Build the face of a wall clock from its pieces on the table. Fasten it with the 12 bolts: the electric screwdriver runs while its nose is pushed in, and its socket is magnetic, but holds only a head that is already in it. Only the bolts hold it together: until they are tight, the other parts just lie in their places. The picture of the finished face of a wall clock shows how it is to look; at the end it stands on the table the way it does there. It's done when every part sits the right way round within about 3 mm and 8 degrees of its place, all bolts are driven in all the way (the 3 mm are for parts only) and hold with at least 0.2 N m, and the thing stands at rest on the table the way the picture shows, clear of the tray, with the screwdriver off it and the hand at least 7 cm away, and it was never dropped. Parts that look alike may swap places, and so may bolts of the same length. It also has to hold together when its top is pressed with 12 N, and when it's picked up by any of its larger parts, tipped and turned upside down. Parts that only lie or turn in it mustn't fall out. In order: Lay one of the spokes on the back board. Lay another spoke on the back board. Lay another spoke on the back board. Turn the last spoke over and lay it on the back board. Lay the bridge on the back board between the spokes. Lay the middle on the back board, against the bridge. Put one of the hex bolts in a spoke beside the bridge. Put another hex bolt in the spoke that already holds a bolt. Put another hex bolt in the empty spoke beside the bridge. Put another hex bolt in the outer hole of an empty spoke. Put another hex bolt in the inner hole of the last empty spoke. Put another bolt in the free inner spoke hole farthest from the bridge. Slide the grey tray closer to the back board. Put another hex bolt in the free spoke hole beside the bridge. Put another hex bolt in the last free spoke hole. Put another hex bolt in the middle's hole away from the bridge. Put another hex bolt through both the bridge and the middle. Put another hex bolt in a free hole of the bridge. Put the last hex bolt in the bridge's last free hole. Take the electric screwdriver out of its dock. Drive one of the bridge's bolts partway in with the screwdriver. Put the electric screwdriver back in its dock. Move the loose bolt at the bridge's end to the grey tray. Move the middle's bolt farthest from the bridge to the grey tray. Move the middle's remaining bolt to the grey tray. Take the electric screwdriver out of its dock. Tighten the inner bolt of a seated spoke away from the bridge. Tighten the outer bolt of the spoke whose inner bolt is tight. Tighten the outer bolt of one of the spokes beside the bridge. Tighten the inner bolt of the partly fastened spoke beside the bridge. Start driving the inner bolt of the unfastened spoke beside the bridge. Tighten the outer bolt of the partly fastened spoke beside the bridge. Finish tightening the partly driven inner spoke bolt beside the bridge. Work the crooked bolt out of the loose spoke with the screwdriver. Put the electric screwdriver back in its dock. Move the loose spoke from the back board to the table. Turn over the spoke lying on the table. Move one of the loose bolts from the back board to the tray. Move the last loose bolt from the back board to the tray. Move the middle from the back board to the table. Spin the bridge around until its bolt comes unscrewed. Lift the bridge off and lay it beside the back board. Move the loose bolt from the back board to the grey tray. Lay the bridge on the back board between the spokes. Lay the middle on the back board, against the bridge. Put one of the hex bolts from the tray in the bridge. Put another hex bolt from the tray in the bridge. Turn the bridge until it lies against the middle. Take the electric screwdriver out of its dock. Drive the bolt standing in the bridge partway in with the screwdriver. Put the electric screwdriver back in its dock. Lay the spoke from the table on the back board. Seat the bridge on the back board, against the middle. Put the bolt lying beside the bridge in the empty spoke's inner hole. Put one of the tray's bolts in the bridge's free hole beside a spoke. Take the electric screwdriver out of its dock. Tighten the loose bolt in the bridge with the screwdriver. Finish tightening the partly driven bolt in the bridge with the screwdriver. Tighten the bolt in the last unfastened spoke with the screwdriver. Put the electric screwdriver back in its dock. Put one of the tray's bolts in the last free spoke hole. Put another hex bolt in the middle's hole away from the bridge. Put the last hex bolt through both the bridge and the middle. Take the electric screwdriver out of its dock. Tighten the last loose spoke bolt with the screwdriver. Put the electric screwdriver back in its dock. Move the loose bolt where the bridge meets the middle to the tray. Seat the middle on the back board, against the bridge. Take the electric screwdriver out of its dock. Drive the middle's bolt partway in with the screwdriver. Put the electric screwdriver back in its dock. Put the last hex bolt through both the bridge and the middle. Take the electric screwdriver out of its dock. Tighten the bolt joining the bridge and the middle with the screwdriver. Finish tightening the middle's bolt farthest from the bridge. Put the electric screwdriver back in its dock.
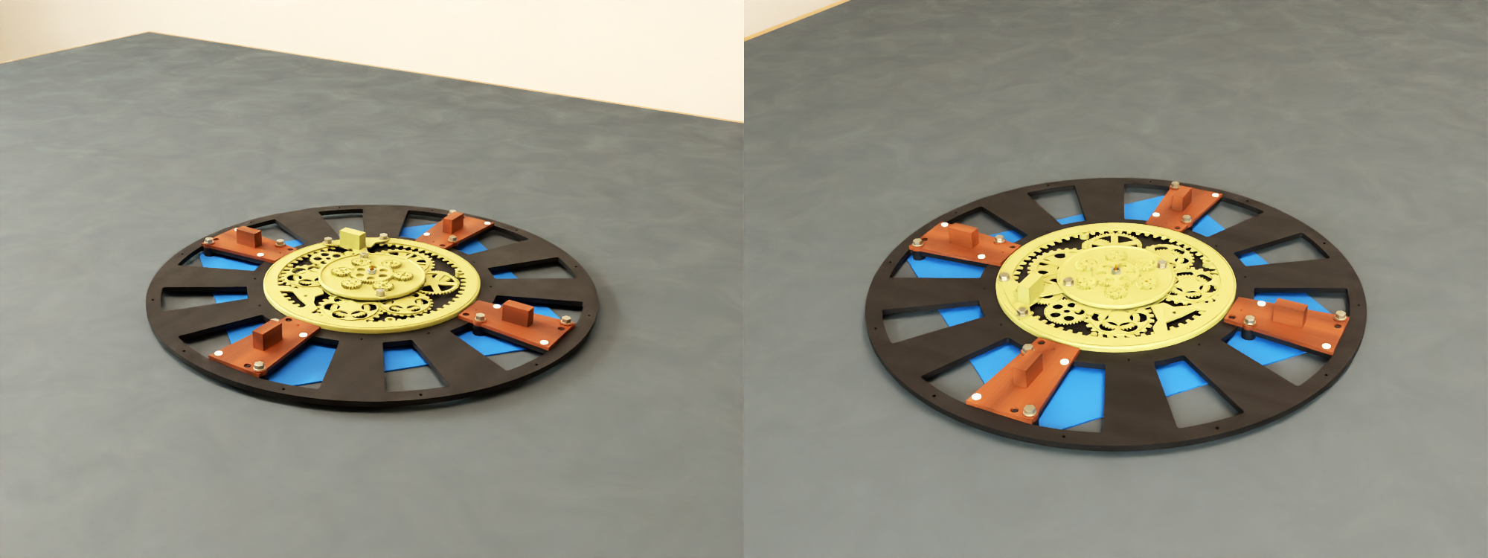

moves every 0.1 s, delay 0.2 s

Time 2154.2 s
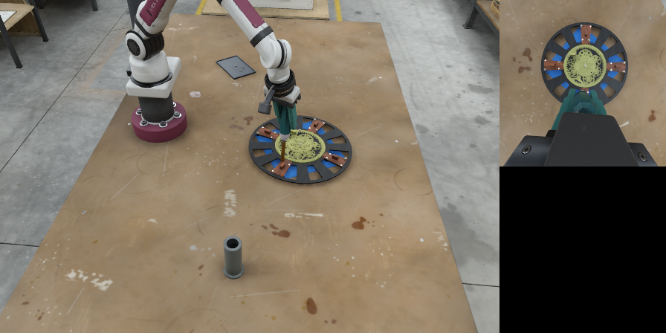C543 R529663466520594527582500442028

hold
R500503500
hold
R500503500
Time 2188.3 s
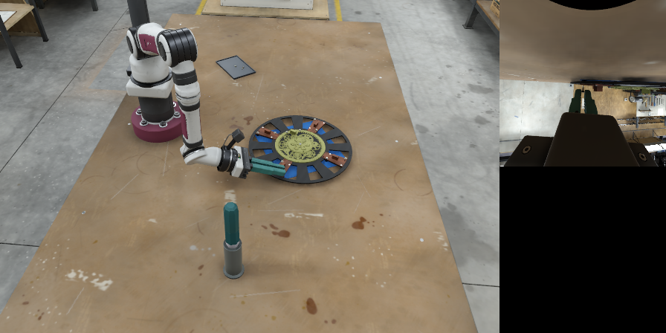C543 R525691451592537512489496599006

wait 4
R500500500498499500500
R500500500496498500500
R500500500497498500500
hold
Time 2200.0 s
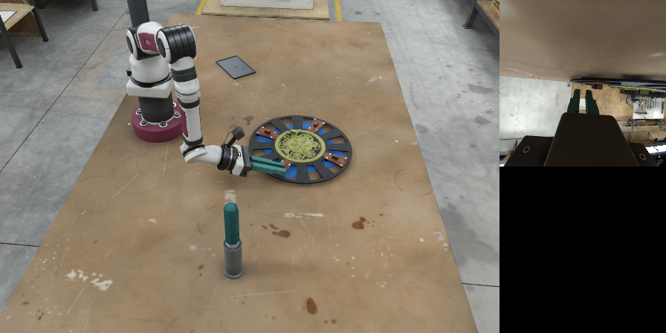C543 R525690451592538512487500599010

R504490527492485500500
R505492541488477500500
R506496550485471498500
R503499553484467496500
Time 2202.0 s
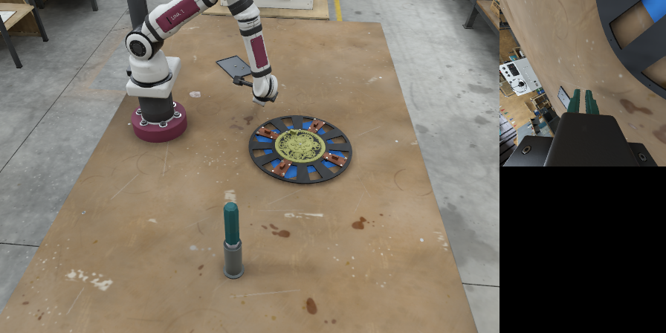C543 R513687535499567575463569438010

R485500533495467485500
R486500533496466485500
R487500531496466484500
R487500530497466484500
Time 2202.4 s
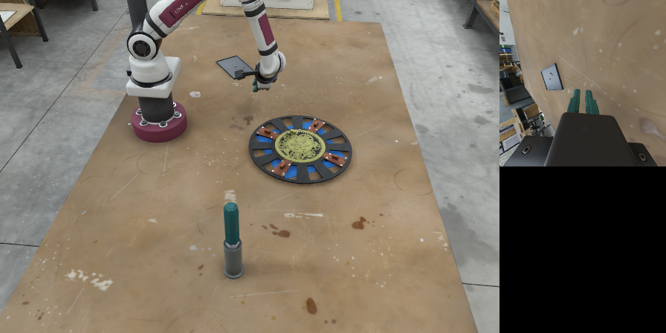C543 R507687549481575563512566425010

R487500530498466485500
R488500530498466485500
R489499530499467485500
R490499530500467485500
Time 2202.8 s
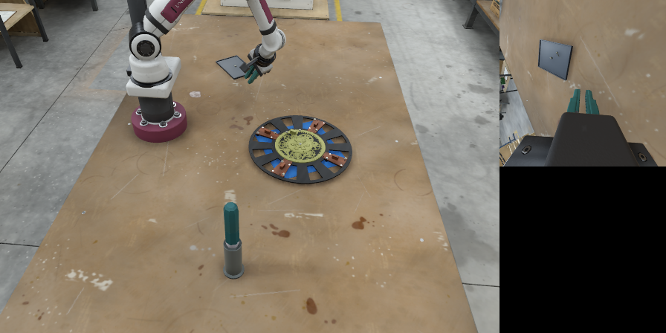C543 R502687560472582549554556438010

R490499529501467485500
R491500530501467485500
R490500531501467486500
R490500533501466486500
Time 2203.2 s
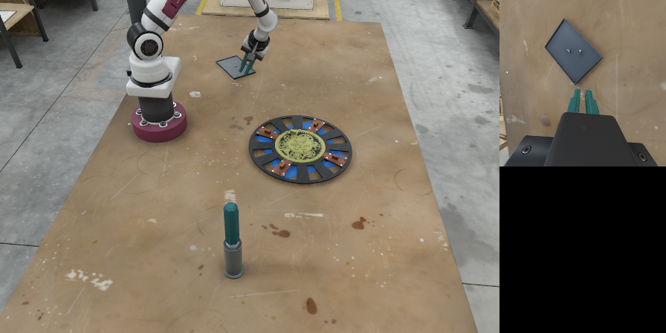C543 R497687575471590532590537478010

R491500534502466486500
R491500535503466486500
R490500534503467486500
R491502532503470487500
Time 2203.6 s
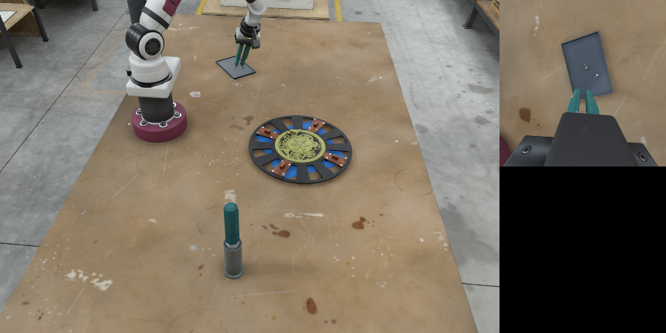C543 R493687587476595521596520520010

R492507527503475490500
R494510518502483493500
R497511509502492497500
R499509503501498499500
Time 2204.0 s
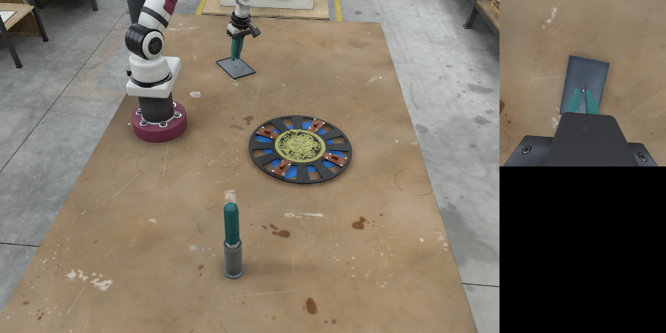C543 R489688601485598516580502560010

hold
hold
hold
hold
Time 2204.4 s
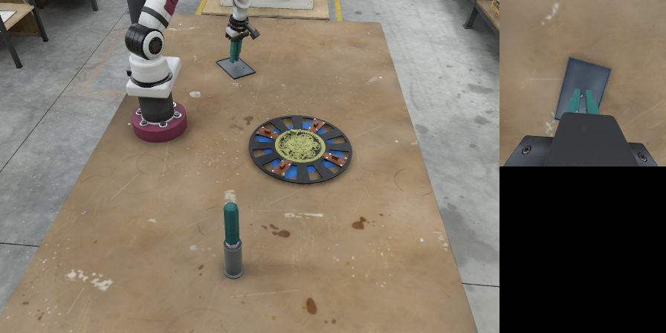C543 R488691603487598516575499566010

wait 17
R502502498
R505505494
R506507492
R504508494
R503507496500500499500
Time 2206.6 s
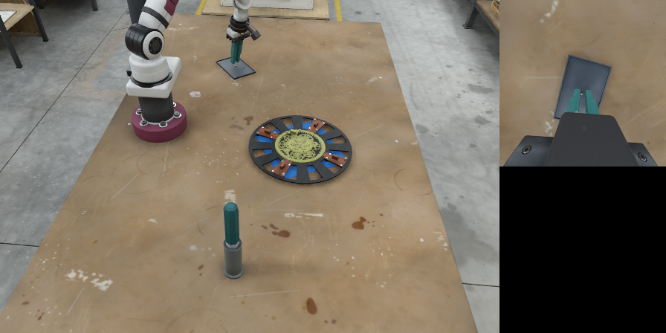C543 R489692602487598516576499566010

R502506498
R500505499
hold
hold
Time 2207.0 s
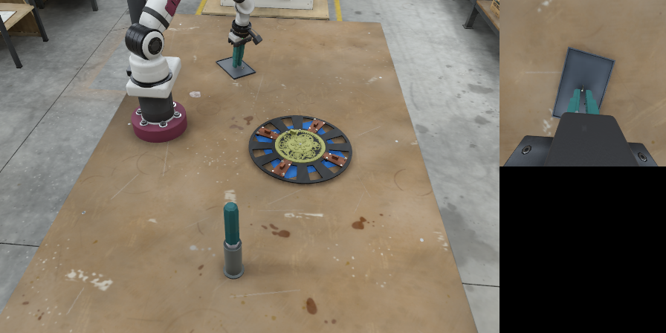C543 R490695600487598516575499566010

hold
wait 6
R500501500
R500503500
hold
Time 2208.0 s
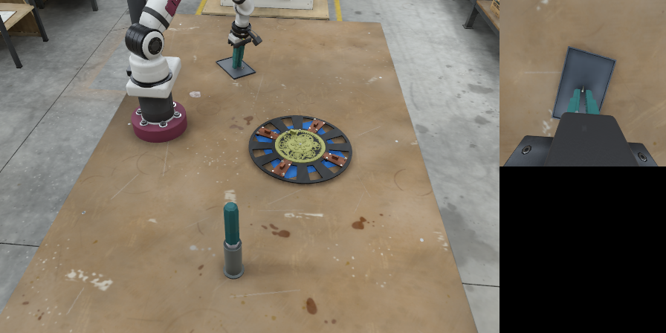C543 R490696600488598516576499566010

R500501500500500500490
hold
hold
hold
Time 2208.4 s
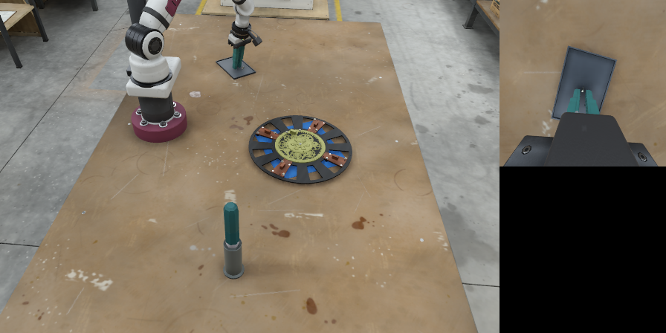C543 R490696600488598516575499566010

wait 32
R500497500
R501491499
R503485493498501500500
R506482484495502500500
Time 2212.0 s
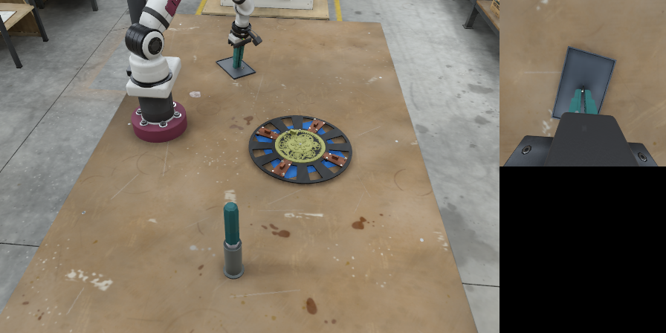C543 R490695600488598516576499566006

R512487470490504500500
R517494457485506500500
R520498448483507499500
R520499445482507498500
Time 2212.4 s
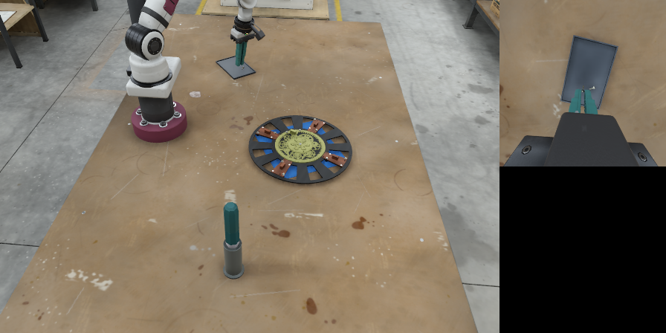C543 R494689591488599508578504562006

R521499444481508497500
R521498445481508497500
R521497446482507497500
R522497446482507496500
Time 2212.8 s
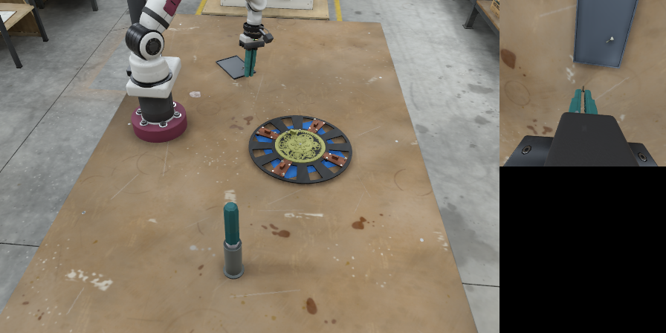C543 R503689569491599486585515551006

R522498445481507495500
R522498445481507495500
R522498445482507495500
R523497446482507494500
